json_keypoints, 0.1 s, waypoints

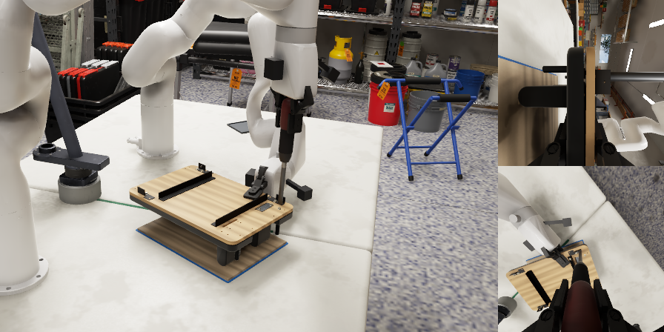R 510 -40 286, 1 -4 -100, 71 -71 4, 34. L 445 -24 83, -13 -99 -2, -1 -2 100, 24. Camera 670 -1010 610, -22 89 -40, 96 26 5
{"right": {"points": [508.5, -35.0, 405.5, 491.3, -20.7, 284.5, 529.2, -58.6, 286.6]}, "left": {"points": [461.4, 95.3, 84.8, 445.3, -23.9, 104.8, 445.7, -23.2, 60.7]}}

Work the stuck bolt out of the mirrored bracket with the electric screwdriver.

{"right": {"points": [497.6, -33.6, 404.3, 494.3, -33.3, 283.8, 512.8, -44.4, 285.2]}, "left": {"points": [460.2, 96.8, 83.2, 444.2, -22.5, 87.3, 444.4, -21.5, 67.0]}}
